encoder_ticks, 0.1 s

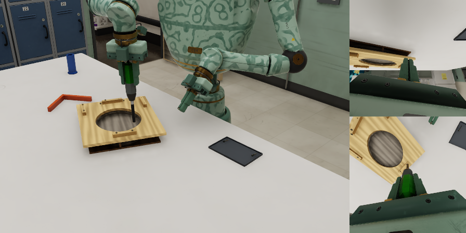R joints 81 12 -77 67 113 -114 82, 546 -60 992, -3 3 -100, -15 99 3, 30. L joints 17 29 -62 118 13 -76 56, 386 48 848, 65 -29 -70, 54 82 16, 2. Torso joints 381. Base. Camera 1433 482 1402, -81 -36 -46, -40 91 0
2968,2185,1171,2813,3332,749,2986,30,2244,2376,1340,3395,2194,1184,2690,2,381,0,0,2048

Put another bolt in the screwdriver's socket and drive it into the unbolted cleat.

2960,2194,1194,2802,3395,743,2970,16,2243,2376,1340,3394,2194,1183,2690,0,381,0,0,2048
